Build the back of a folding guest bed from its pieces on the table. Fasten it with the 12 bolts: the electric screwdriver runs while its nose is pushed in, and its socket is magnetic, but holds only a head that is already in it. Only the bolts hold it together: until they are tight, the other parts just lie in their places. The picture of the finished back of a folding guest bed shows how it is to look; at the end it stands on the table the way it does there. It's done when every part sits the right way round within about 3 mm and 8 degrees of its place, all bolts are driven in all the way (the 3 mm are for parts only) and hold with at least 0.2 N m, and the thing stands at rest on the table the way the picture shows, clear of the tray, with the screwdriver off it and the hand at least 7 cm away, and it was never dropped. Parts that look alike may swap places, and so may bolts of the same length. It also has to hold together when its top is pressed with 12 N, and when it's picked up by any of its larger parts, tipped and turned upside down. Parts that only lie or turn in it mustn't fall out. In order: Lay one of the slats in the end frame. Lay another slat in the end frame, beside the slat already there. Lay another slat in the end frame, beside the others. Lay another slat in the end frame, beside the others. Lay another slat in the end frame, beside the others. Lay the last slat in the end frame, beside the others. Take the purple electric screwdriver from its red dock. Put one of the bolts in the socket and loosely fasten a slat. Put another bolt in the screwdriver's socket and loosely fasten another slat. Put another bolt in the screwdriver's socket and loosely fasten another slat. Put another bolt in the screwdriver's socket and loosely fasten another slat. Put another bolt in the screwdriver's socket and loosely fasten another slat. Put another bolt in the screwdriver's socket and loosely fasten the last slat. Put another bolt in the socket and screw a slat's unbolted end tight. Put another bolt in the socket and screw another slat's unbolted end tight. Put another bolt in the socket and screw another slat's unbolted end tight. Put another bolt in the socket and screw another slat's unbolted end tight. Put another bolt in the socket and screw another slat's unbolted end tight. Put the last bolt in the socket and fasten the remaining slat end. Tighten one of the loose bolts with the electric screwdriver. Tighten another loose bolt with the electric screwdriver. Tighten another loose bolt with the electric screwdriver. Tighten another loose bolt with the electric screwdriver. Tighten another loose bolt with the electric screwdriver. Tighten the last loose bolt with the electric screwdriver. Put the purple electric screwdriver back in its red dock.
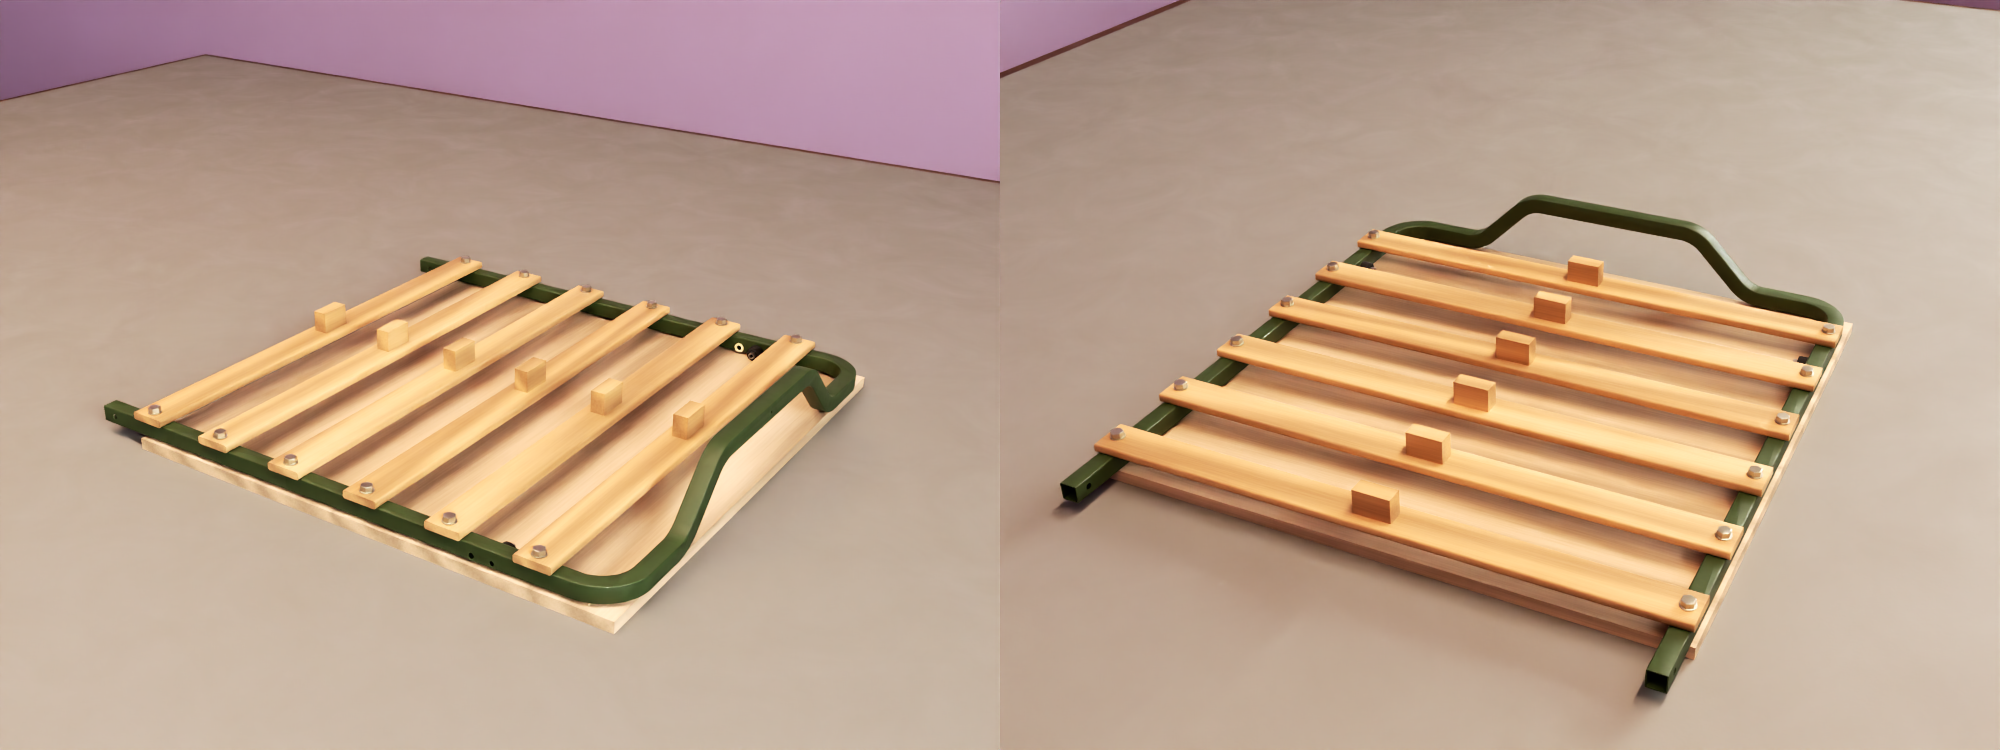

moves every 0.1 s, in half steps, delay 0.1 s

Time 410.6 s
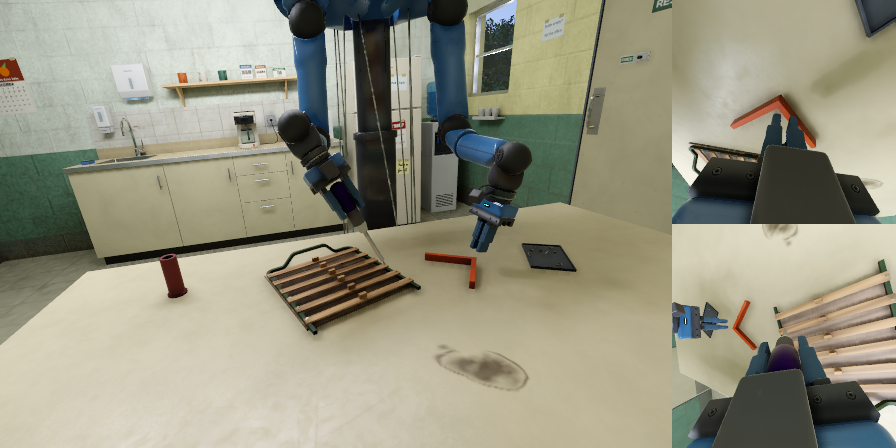C519 R502555421547585478414538465040e482521514 L584590434477597504536512408011e593521511

R393500477505514532500 L545504510512476477500
R391500478507514533500 L549502512512474477500
R393500480508514532500 L551502512512474477500
R401498480507512531500 L553504514512476477500
R411498483504510527500 L554506515514476476503
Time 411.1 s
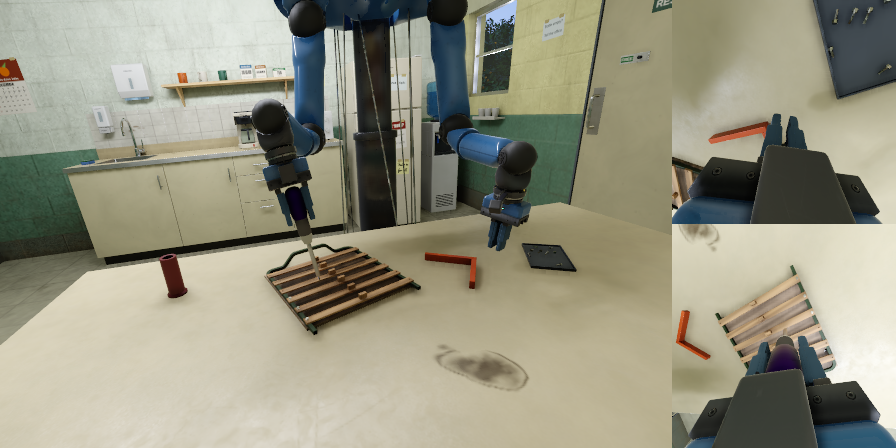C519 R473555415517596479403513479040e478518505 L597591437496599513560513421011e593520508

R432498486504508520500 L561504517514476476500
R454498491503506513500 L565502519512476477500
R478498495501504507500 L571504520512474477500
L579506520512474477495
L589504520512478480500
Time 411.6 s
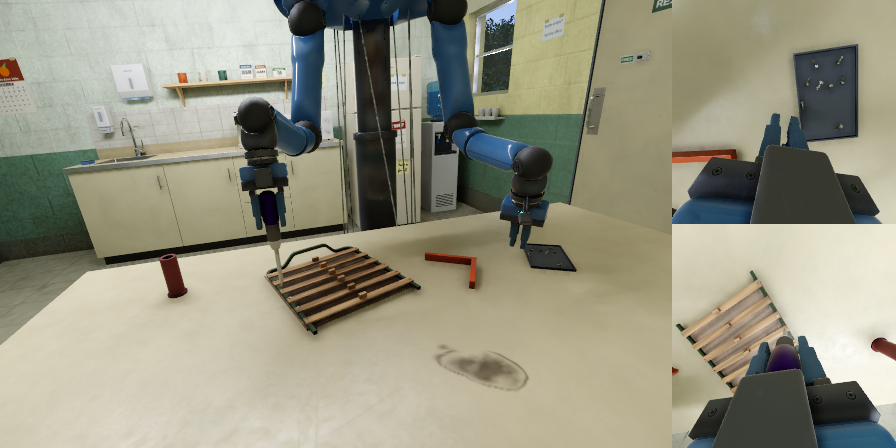C519 R460556412503598481401500485040e475516500 L615592442512596526579506440014e595519504

L597506524510480481500
L595506521507486484505
L583504519505490491500
L563502513503496495500
L542502507
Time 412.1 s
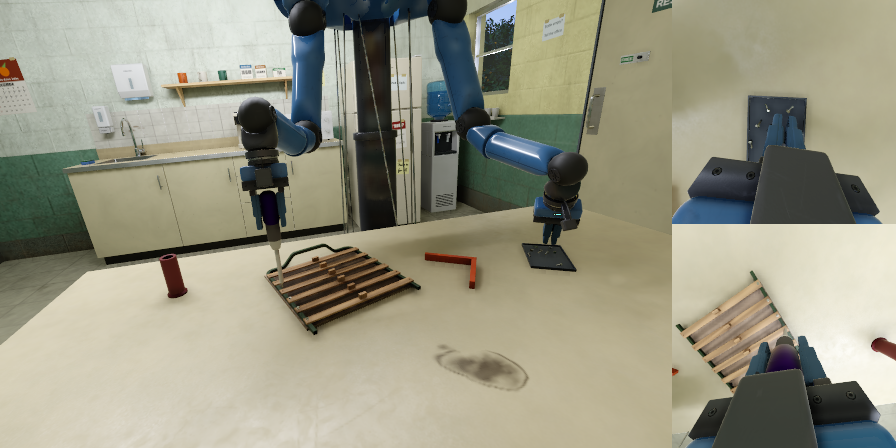C519 R460556412502598481401499485040e475516500 L640594448520591537588500453008e602516499

L521500503499500498500
hold
hold
hold
L500500500
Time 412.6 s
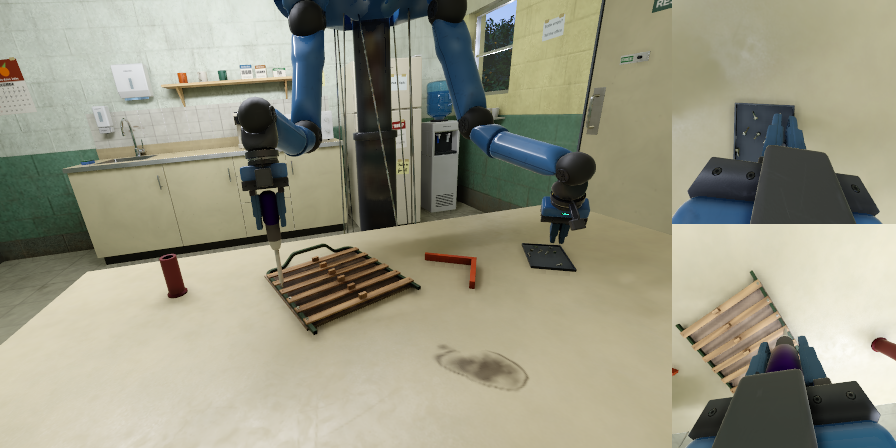C519 R460556412502598481401499485040e475516500 L643594449521591537588499453009e604516499

hold
hold
hold
hold
hold
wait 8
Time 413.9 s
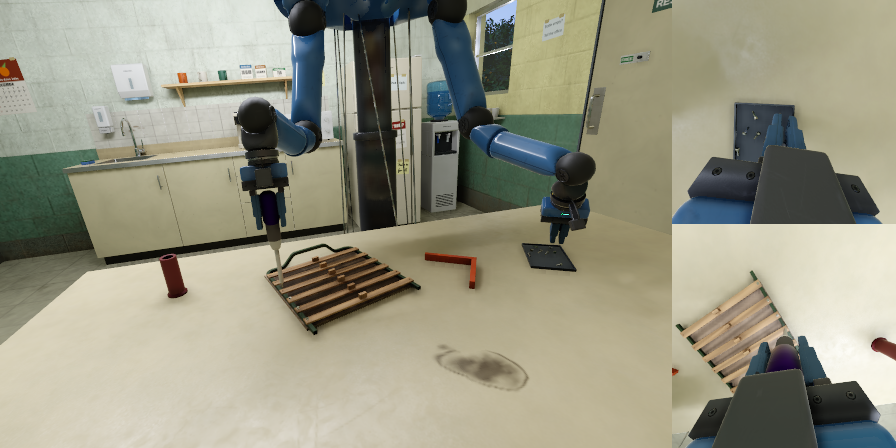C519 R460556412502598481401499485040e475516500 L643594449521591536588499452009e604516498

hold
hold
hold
hold
hold
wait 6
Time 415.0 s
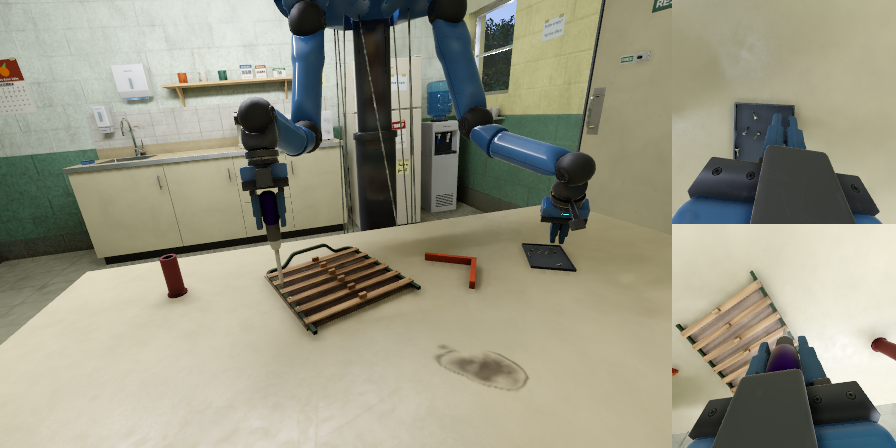C519 R460556412502598481401499485040e475516500 L643594449521591536588499452009e604516498

hold
hold
hold
hold
hold
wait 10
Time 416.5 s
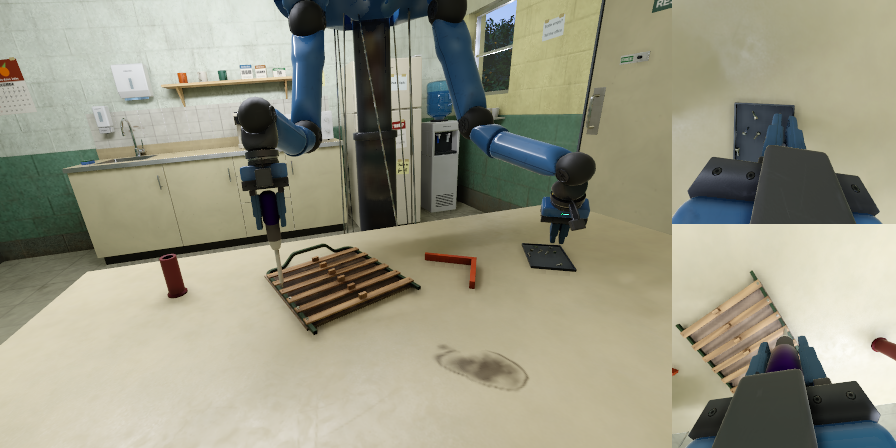C519 R460556412502598481401499485040e475516500 L643594449521591536588499452009e604516498

hold
hold
hold
hold
hold
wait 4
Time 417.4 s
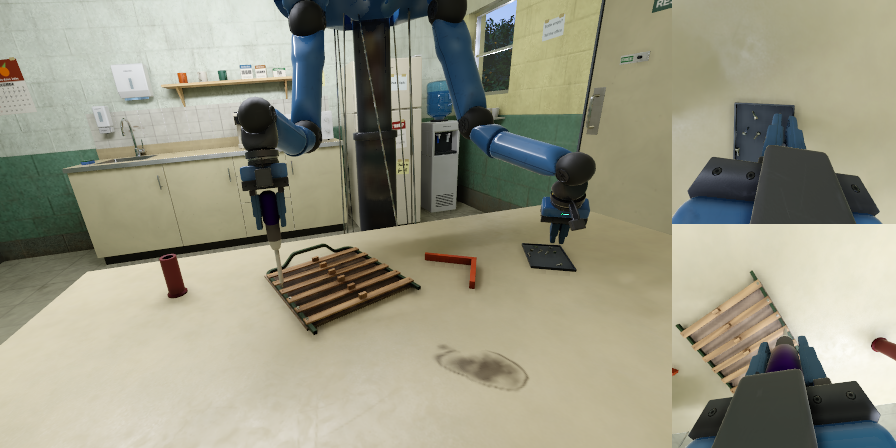C519 R460556412502598481401499485040e475516500 L643594449521591536588499452009e604516498

hold
hold
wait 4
R500500503 L499504498500504500500
R498504507 L499510496500510500500
R498506507 L498514494500514500500
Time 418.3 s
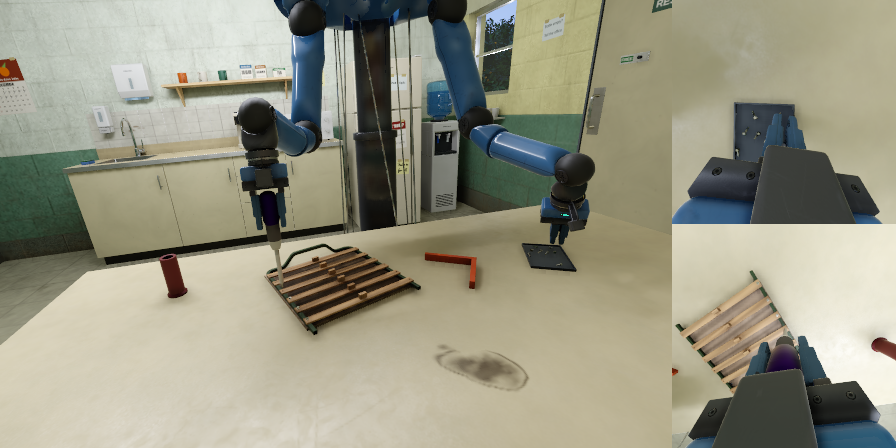C519 R460556412502598481401499485040e475516500 L643595449521591536587499450009e604516498

R500506503 L496518495500514500500
R500506500 L497520497500508500500
R500504500 L500520500
R500502500 L500514503
L498506501500500500491
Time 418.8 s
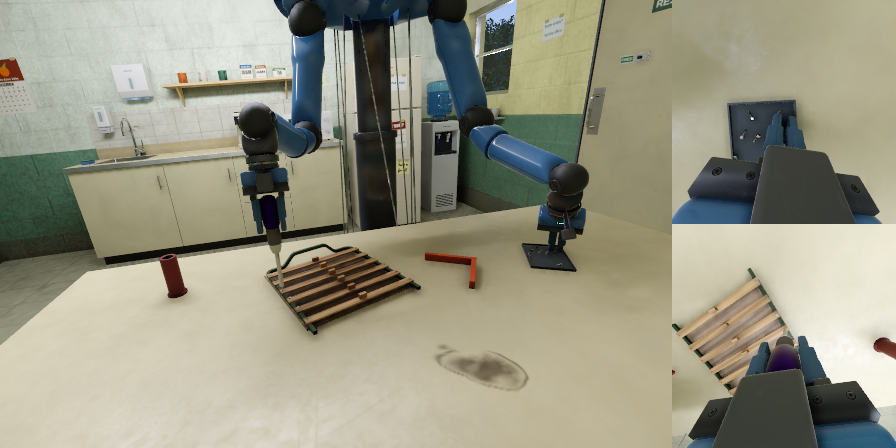C519 R460559412502598481401500485040e476516501 L643600448524591535583499444009e604515497

R501500502
hold
R502500499501500502500
R502500499
R502502499
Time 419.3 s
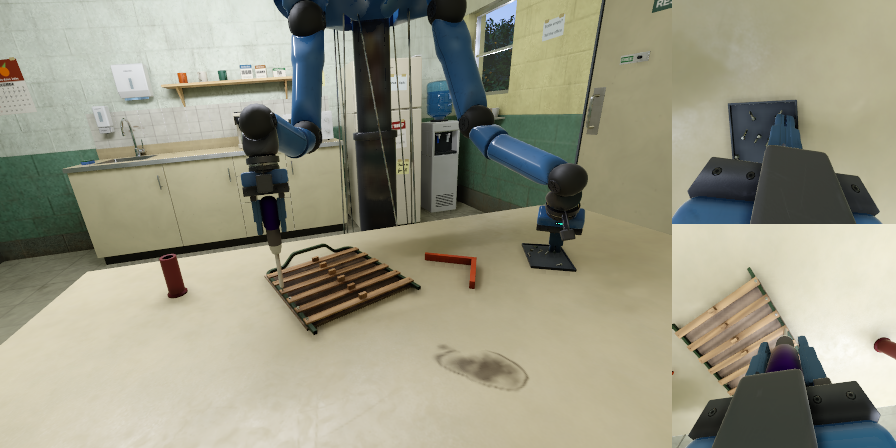C519 R460559413502598481401499485040e476516501 L642600448524591535583499444002e604515496

hold
hold
hold
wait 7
R500500500
R501502502
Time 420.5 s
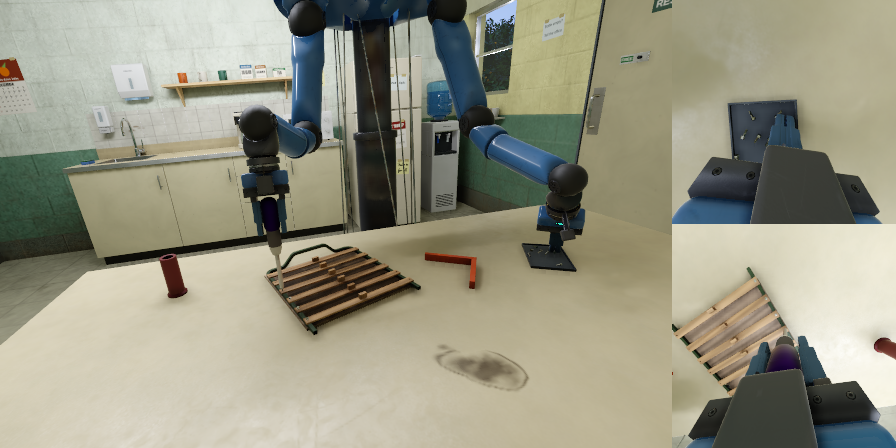C519 R460560412502598481401499485040e476516501 L642600448524591535583499444002e604515496

R501502502
R500502500
hold
hold
hold
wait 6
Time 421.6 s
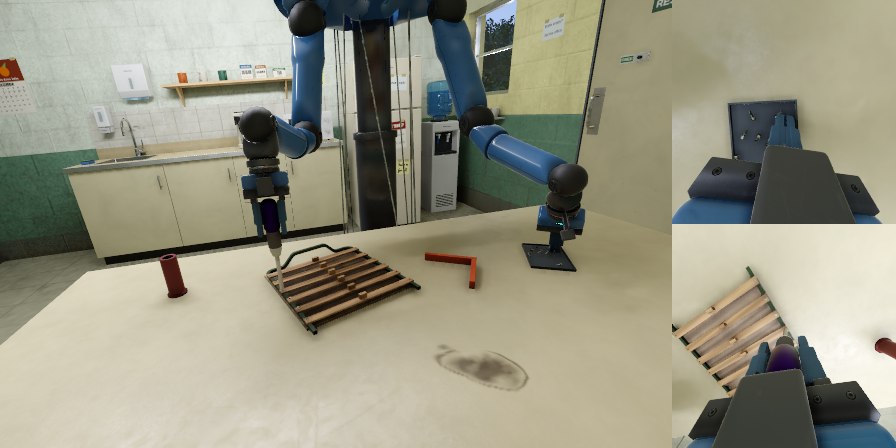C519 R460560413502598481401499485040e476516501 L642600448524591535583499444002e604515496

R501500502
hold
R503500500
R506500501500500500500
hold
hold
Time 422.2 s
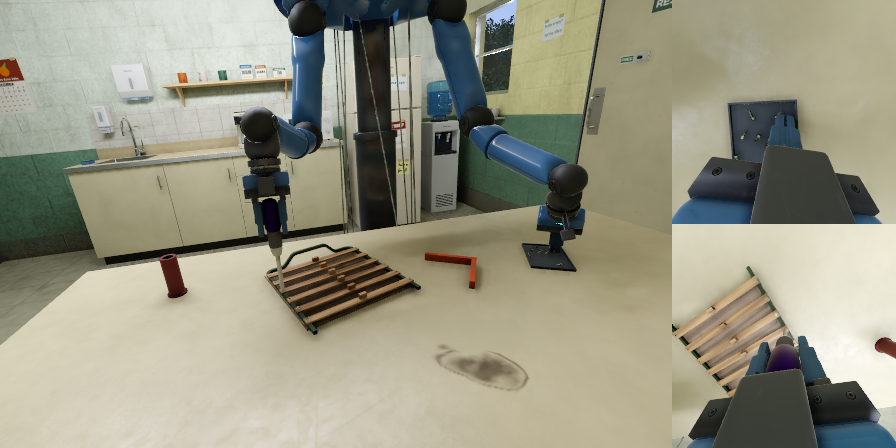C519 R460560413502598481401499485040e476517501 L642600448524591535583499444002e604515496

hold
hold
R499500498
R497500500
hold
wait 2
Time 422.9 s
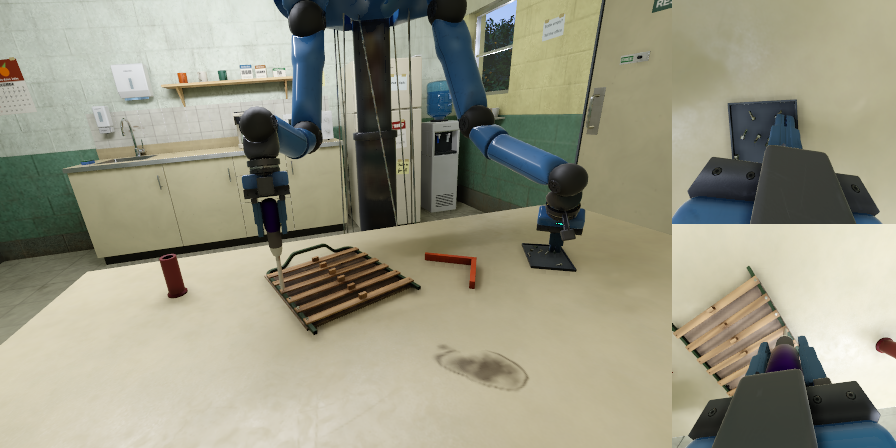C519 R460560413502598481401499485040e476517501 L642600448524591535583499444002e604515496

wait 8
R499500498
R497500497
R499500496
R499500496
hold
R500500497
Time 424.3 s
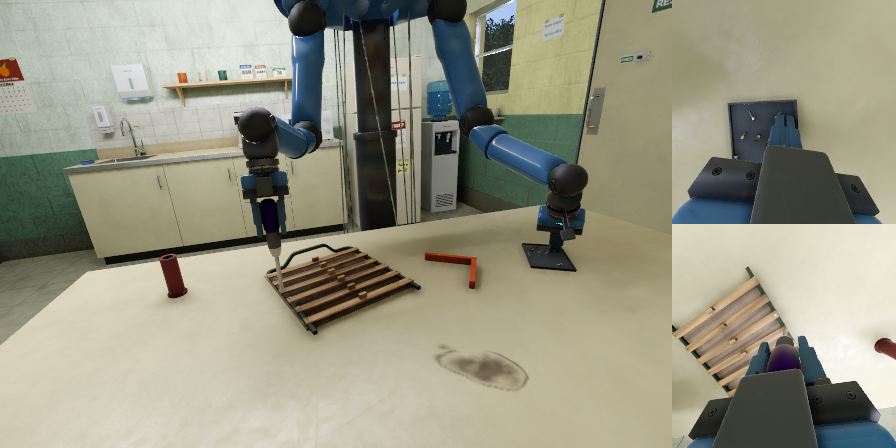C519 R459560412502598481401499485040e476516501 L642600448524591535583499444002e604515496

hold
R502500499
R501500502
hold
hold
hold
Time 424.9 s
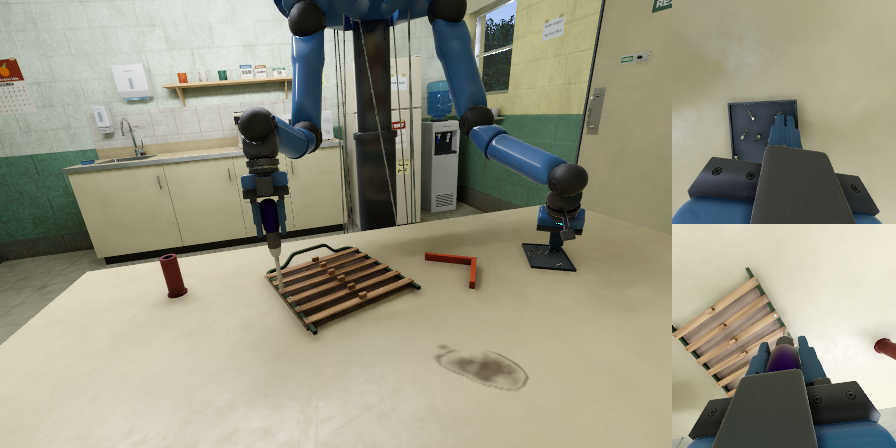C519 R459560412502598481401499485040e476516501 L642600448524591535583499444002e604515496

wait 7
R503500500
hold
R503500500
R506500501
hold
R506498501
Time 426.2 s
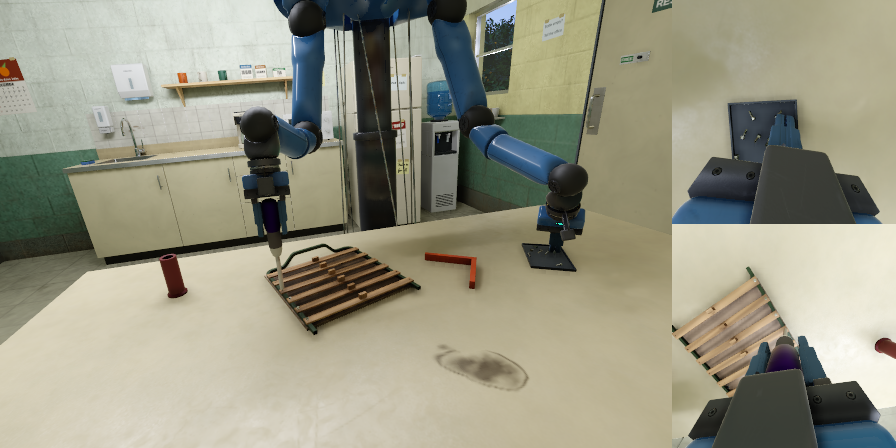C519 R460561413502598481401499485040e476517501 L642600448524591535583499444002e604515496

R506498501
hold
hold
R499500498
hold
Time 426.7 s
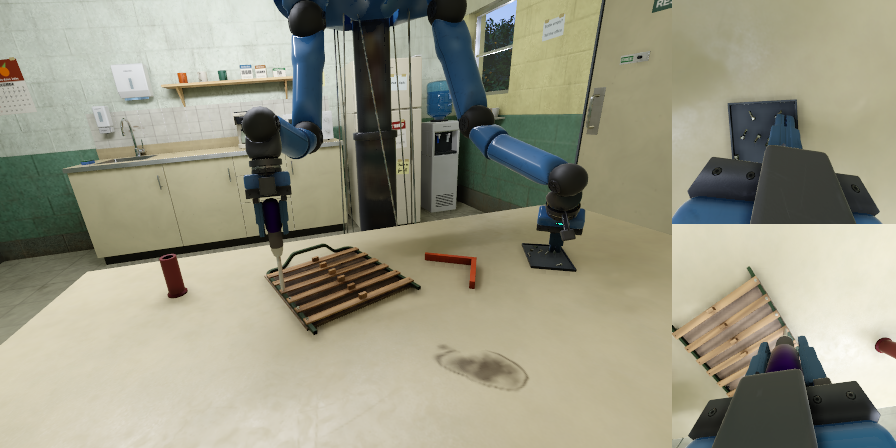C519 R460561413501598481401498485040e476517501 L642600448524591535583499444002e604515496

hold
hold
hold
hold
hold
hold
hold
hold
R500500500
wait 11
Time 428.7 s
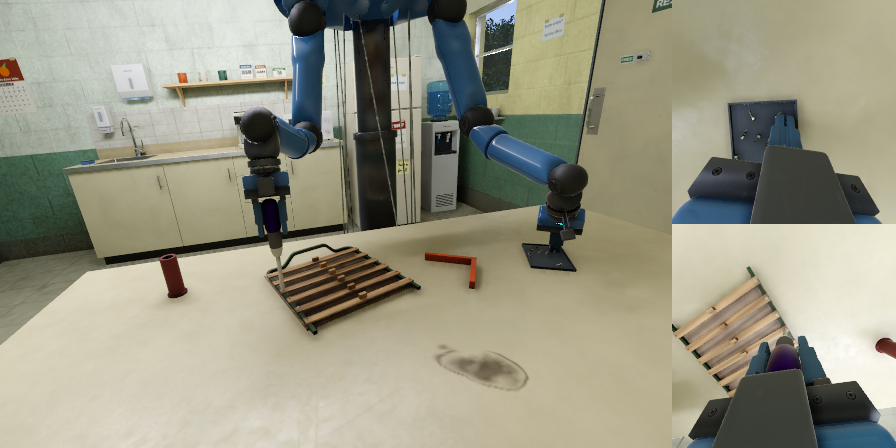C519 R460561413502598481401499485040e476517501 L642600448524591535583499444002e604515496

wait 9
R502502499 L500498500
R502504499 L496480498498502501500
R500506500 L482464494498508504500
R500508500 L455464490495518509500
R498510501 L433468485493524514500
L422470484493528516500
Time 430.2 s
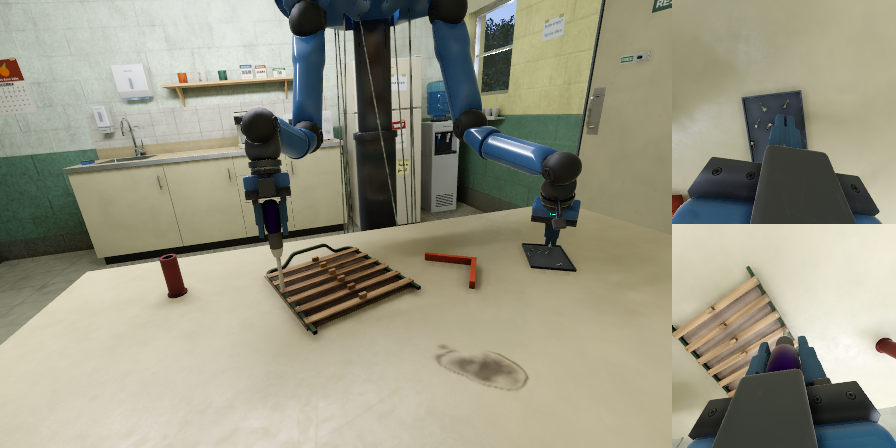C519 R460561413501598481401499485040e476516501 L636593446523593529577501436002e601517501

R500508500 L418474482494530518500
R500508500 L418478482492530519500
L419480484492530519500
R500508500 L419484484492530519500
L418488482491530518500
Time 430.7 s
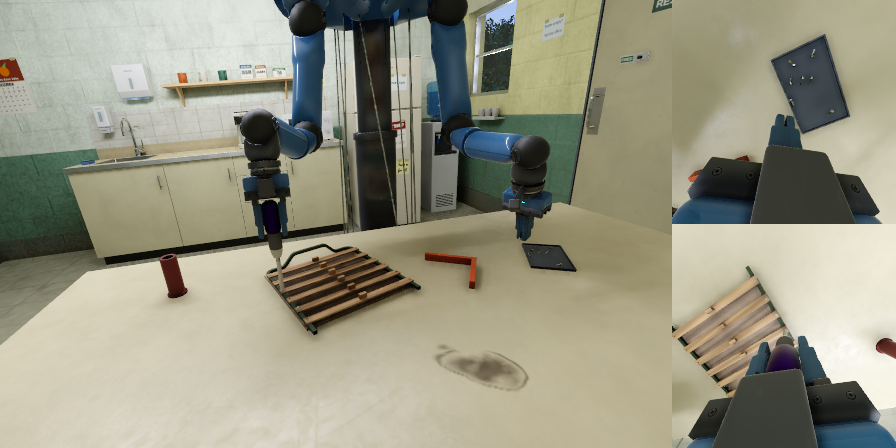C519 R460561413502598481401499485040e476517501 L614586441514598516555506417002e595520509

L418490479491530518500
L418494476492532519500
L420502478492532519500
L419506481490530519500
L418508485490530519500
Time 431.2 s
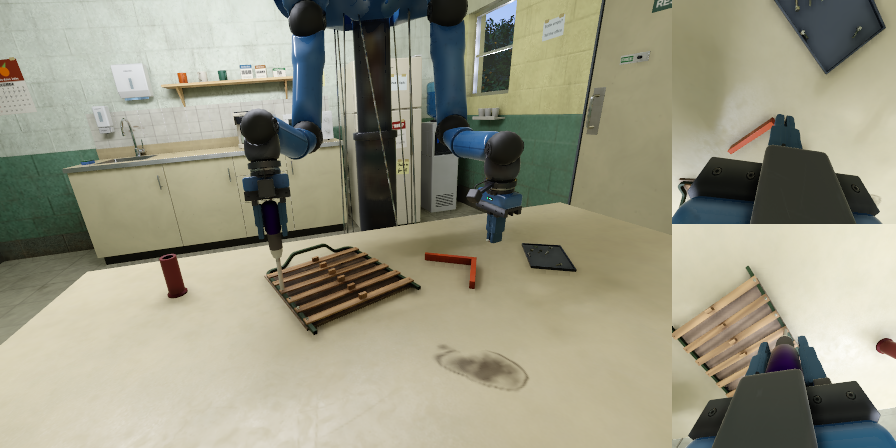C519 R460562413502598481401499485040e476516501 L591585435501600506527505404002e592521511

L419508486492530519500
L426508486493526516500
L436506485493522514500
L453504487495518512500
L471502493496512508500
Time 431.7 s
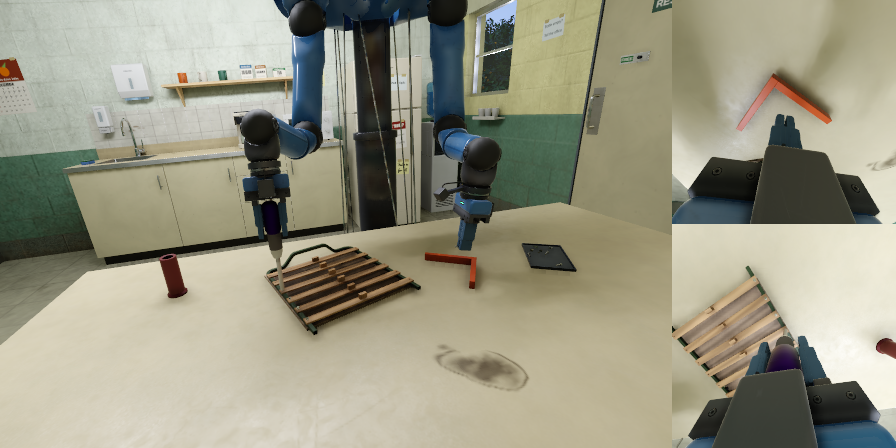C519 R460562413502598481401499485040e476517501 L572587431487599500502500400002e589521510

R500502500 L486500499
R500498500 L497500500
R500498500
hold
R503498500 L500500500
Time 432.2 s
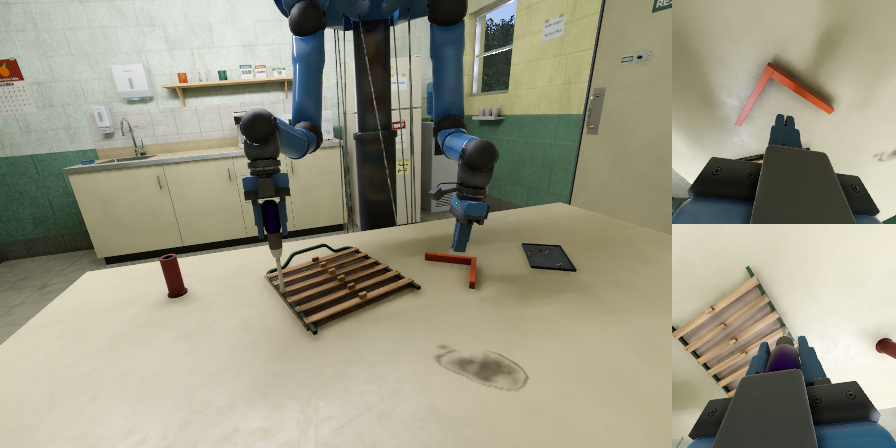C519 R460561413502598481401499485040e476517501 L569587430485599499498499400002e588520509

hold
hold
R500498500
hold
hold
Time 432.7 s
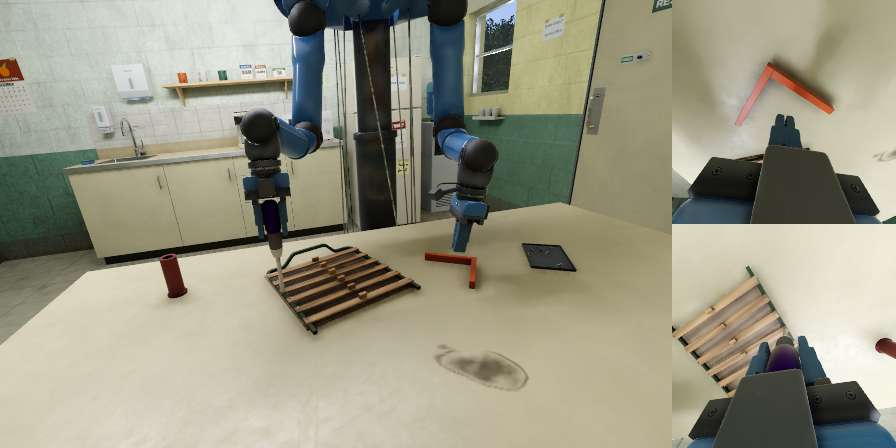C519 R460561413502598481401499485040e476517501 L569587430485599499498499400002e588520509

hold
R500500500
R503502500
R507502502498500504500
R513502503499500508500
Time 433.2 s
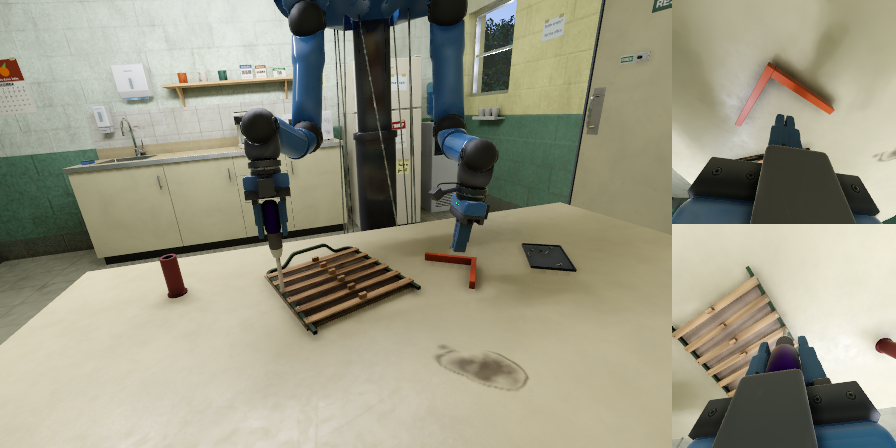C519 R460561413501598481401498485040e476516501 L569587430485599499498499400002e588520509

R518502503497500513500
R524502504498500517500
R528504503498500520500
R531504503498500523500
R534506503498500525500
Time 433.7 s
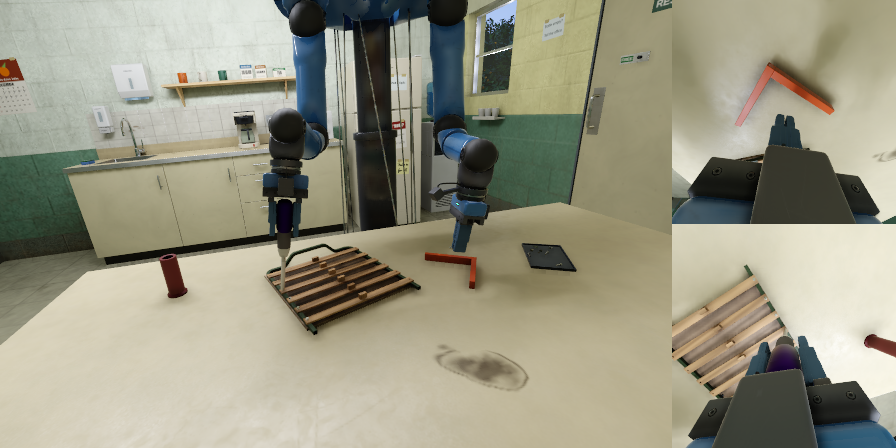C519 R466562413484596479403481485040e481518504 L569587430485599499498499400002e588520509

R534508503498500525500
R531508503498500525500
R528508503498500523500
R520504502499500514500
hold
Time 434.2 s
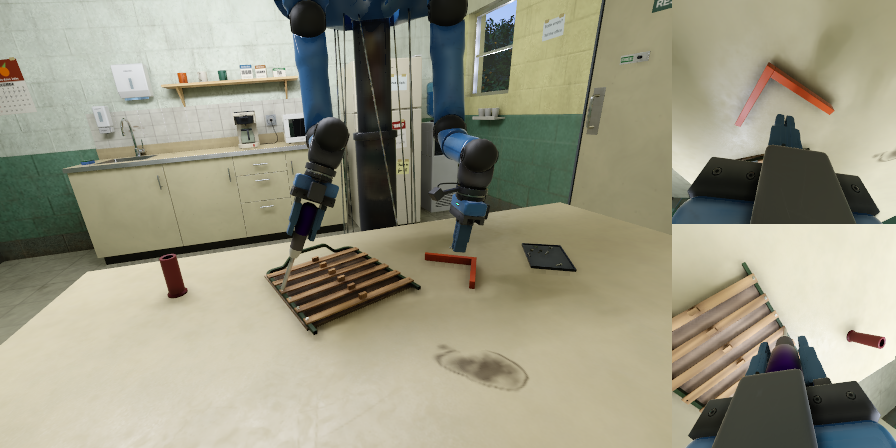C519 R475564414461589476411457486040e487519508 L569587430485599499498499400002e588520509

R503494500
R503490500
R504486499
R507484499
R510480497
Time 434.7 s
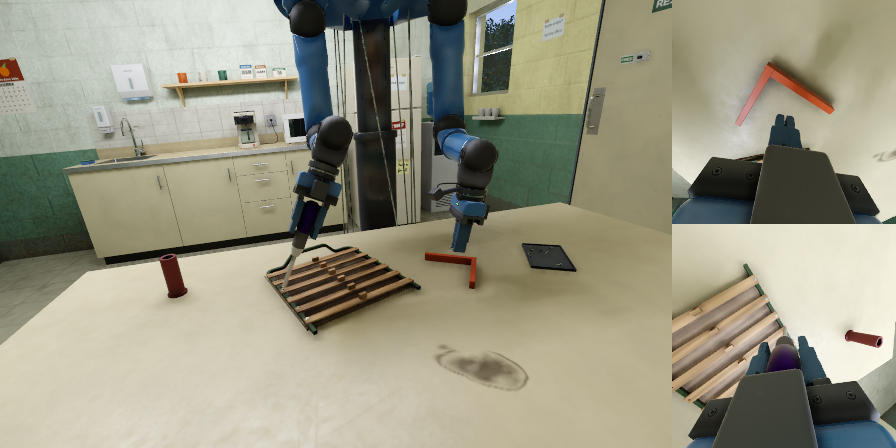C519 R476562414461589476411457486040e487519508 L569587430485599499498499400002e588520509

R510480497
R507484496
hold
hold
hold
hold
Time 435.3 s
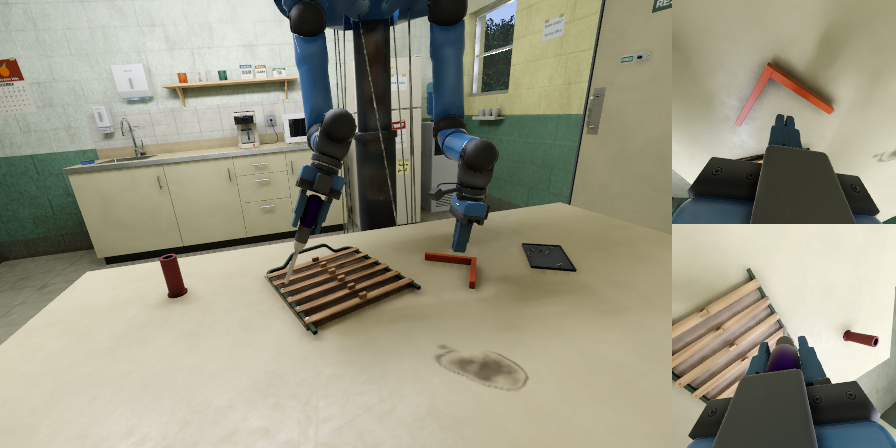C519 R477559413461589476411457486040e488519506 L569587430485599499498499400002e588520509

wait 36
R504496502500498500500
R517496504499496493500
R530494509499494483500
R544488513500492474500
R555480514497490468500
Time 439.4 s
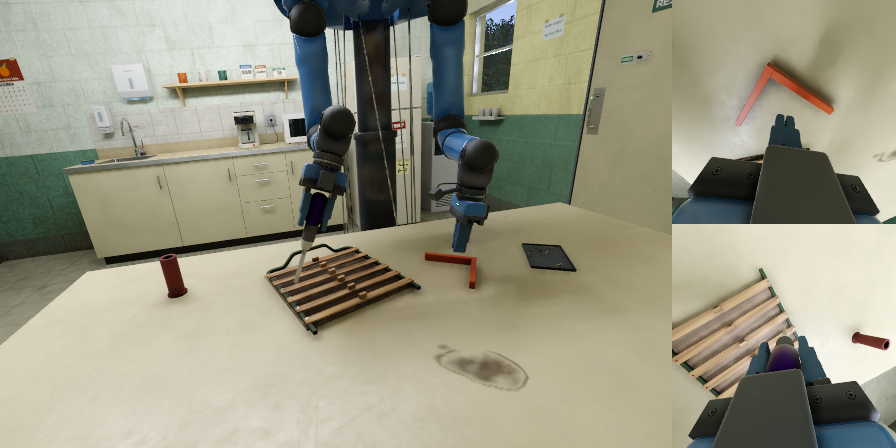C519 R482559415470592475408465483040e488519507 L569587430485599499498499400002e588520509

R560478516498488466500
R561480517499488464500
R562482516499488464500
R562484516499488464500
R564486515498488463500
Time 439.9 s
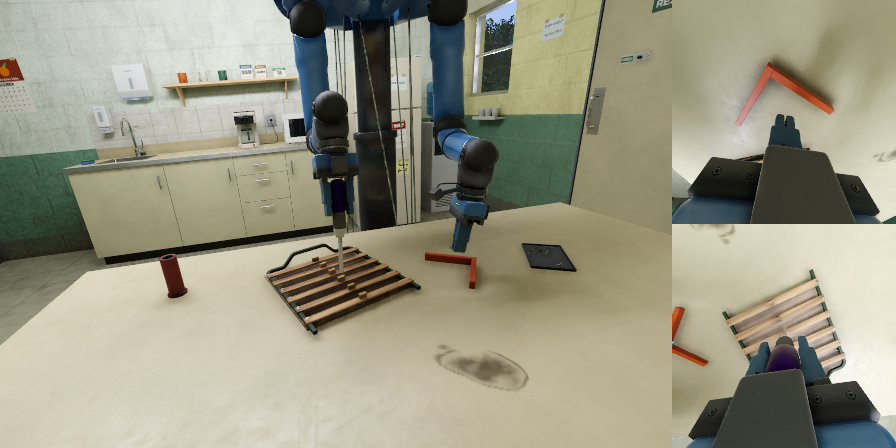C519 R499554419504596473404496473040e487520511 L569587430485599499498499400002e588520509

R565490513498488463500
R564496515498488463500
R562500516498490463500
R564502518499490464500
R565504516499488464500
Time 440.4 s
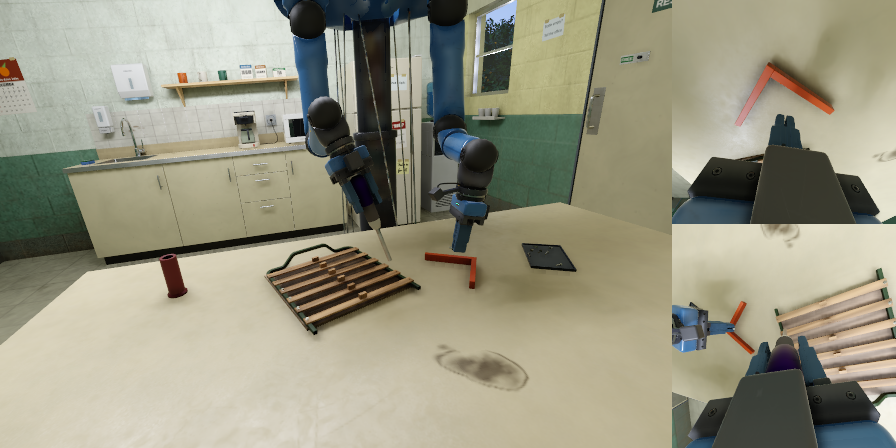C519 R516553424539588474412528463040e485521516 L569587430485599499498499400002e588520509

R565506516498488463500
R564508518496488464500
R558508517498490466500
R548506515499490470500
R533504512499492477500
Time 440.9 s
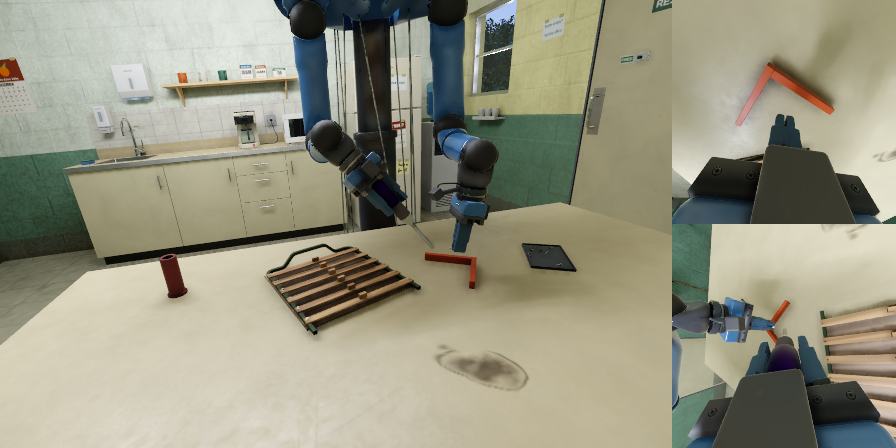C519 R533555428568570479430554454040e485522520 L569587430485599499498499400002e588520509

R521502506499496486500
R510498502
R503498503500500497500
hold
hold
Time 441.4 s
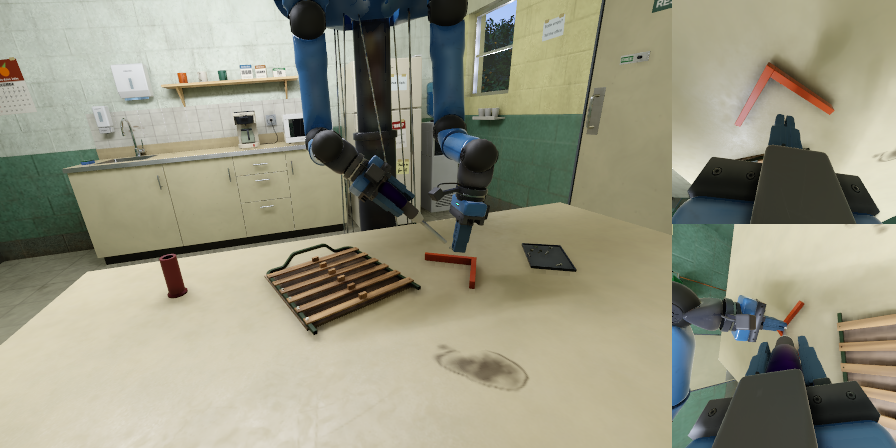C519 R537555430575563481436560451040e485522521 L569587430485599499498499400002e588520509

hold
R500498500
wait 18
L500496503
L498494504
L495492504
L491490502
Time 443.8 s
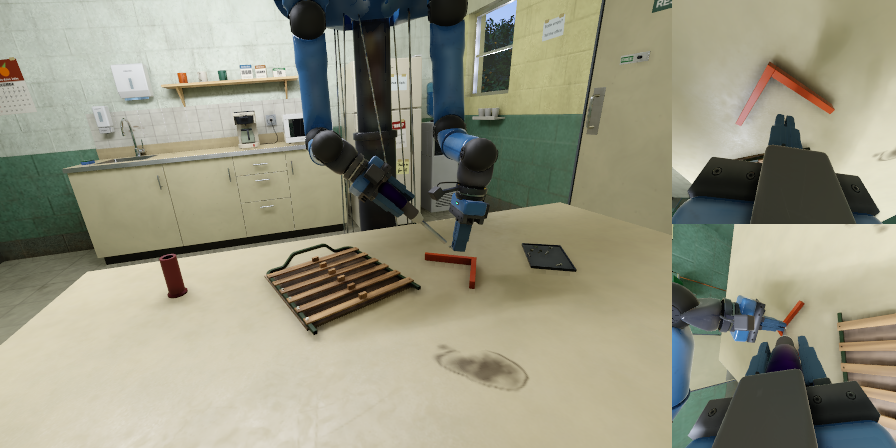C519 R537556429575563481436560452040e485522521 L569587430485599499498499400002e588520509

L490490500
L493490501
L496492501
L497496503
L498498501
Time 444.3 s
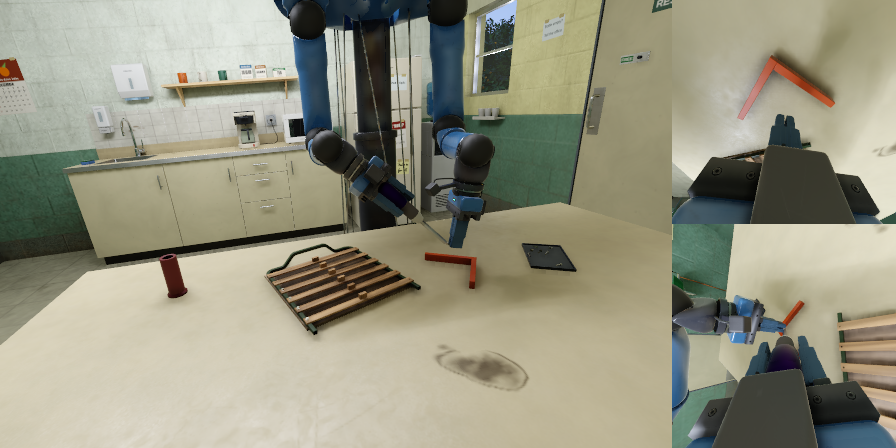C519 R537556429575563481436560452040e485522521 L567584431485599499498499400002e588521510

L498496501
L497496500
hold
L498498501
L498498504
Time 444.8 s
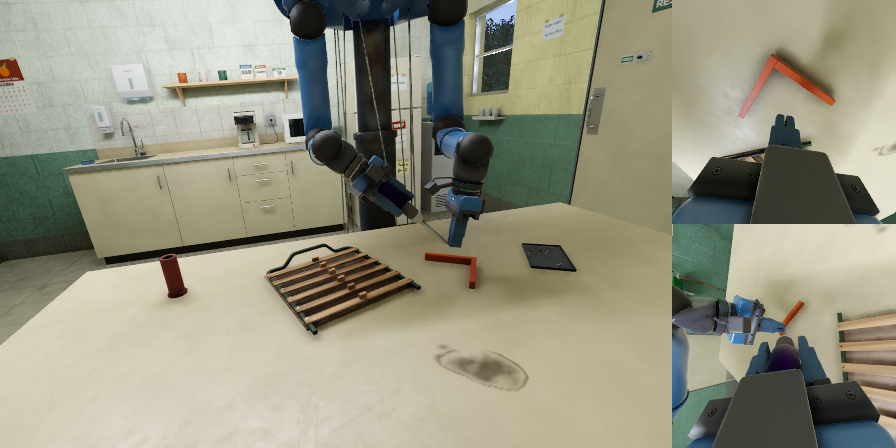C519 R537555429575564481436560451040e485522521 L566584431485599499498499400002e588520510

L500496503
L502494499
L500496497
L497498497
L496500498
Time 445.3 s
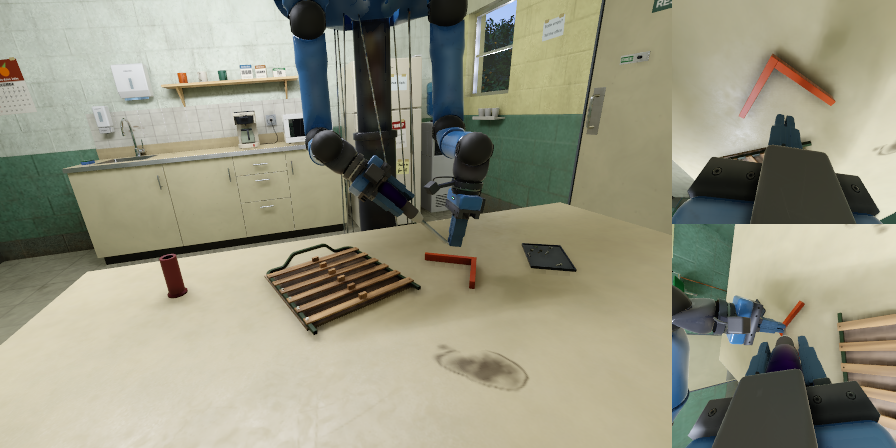C519 R537555429575563480437560452040e485522521 L567584431485599499498499400002e588521510

L497498503
hold
L500496503
L500496500
L499496498
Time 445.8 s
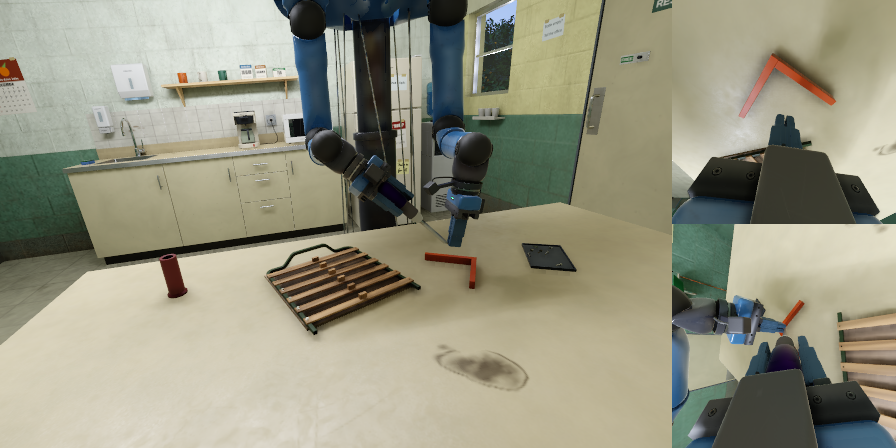C519 R537555430575563481437560451040e485522521 L566584431485599499498499400002e588521510

R503502500510510500500
R503502500522522498500 L497496500
R503502500527526498500
R503502500527528498500
R502502499527528498500
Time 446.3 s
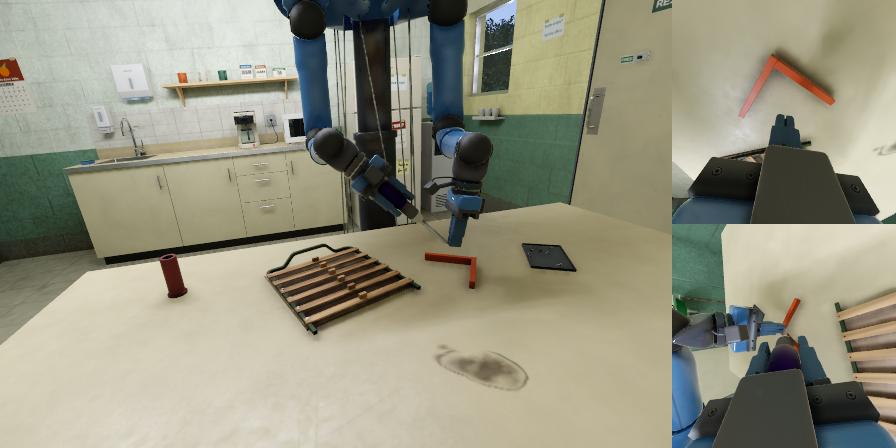C519 R537556429572566479431566472040e485522521 L566584431485599499498499400001e588520510

R500502500527528498500 L496496501
R500502500529528497500
R501502502529528497500
R501502502527528498500
R501502502527526498500
